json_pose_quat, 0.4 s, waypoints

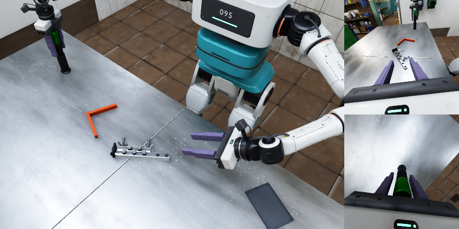R 433 -658 887, 1 0 -100, -93 -36 -1, 56. L 522 129 932, 15 -87 -46, -98 -17 0, 56. Base. Camera 1000 405 1723, -52 -38 -76, -60 80 1
{"right": {"position": [0.433, -0.658, 0.887], "rotation": [0.003, -0.825, 0.565, -0.002], "gripper": 0.056}, "left": {"position": [0.522, 0.129, 0.932], "rotation": [0.333, 0.655, -0.550, 0.398], "gripper": 0.056}, "base": [0.000, 0.000, 0.000]}

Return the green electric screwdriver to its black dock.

{"right": {"position": [0.433, -0.659, 0.950]}, "left": {"position": [0.522, 0.128, 0.933]}}
